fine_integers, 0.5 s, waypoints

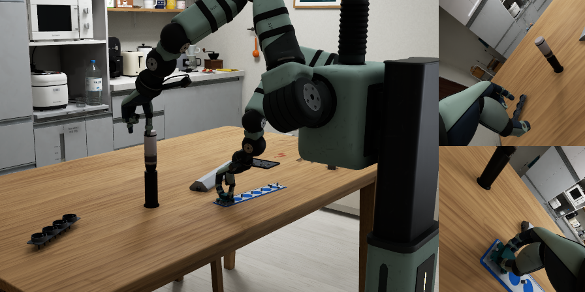R 490 -73 787, 2 1 -100, 100 -9 2, 15, tips 13 25 104, 19 52 105, 5 53 105, -8 36 47. L 469 294 1047, 0 0 -100, -100 0 0, 32, tips 12 -9 104, 13 -70 106, 5 -37 62, -9 -34 56. Base. Camera -567 1207 1326, 63 -74 -23, -76 -65 1
49019,-7255,78714,23132,21176,346,1454,1271,2492,10434,1940,5156,10507,513,5256,10506,-834,3606,4668,46897,29367,104730,22231,-22172,59,3237,1242,-852,10438,1291,-7007,10562,521,-3691,6212,-864,-3407,5558,0,0,0

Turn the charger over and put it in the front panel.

48990,-7287,78542,23138,21170,332,1991,1276,2170,10472,1967,5610,10543,538,5585,10527,-834,3506,4867,46930,29370,104722,22230,-22171,51,3256,1246,-916,10435,1294,-7003,10565,522,-3692,6223,-862,-3407,5567,1,-15,-1
